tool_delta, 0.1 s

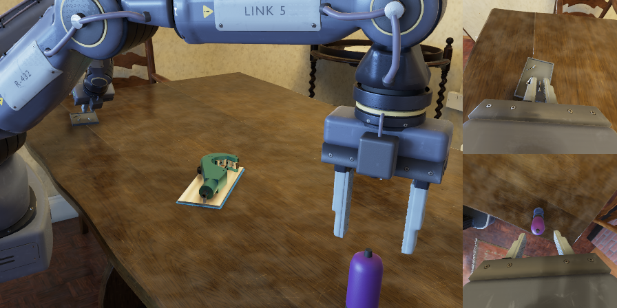R 149 271 470, 0 100 -1, 89 0 -46, 58. L -429 466 1535, -37 67 65, 87 -1 50, 13. Base. Camera 511, 0 37 93, 100 -1 0

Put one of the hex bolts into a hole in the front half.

R500500500 L499500501
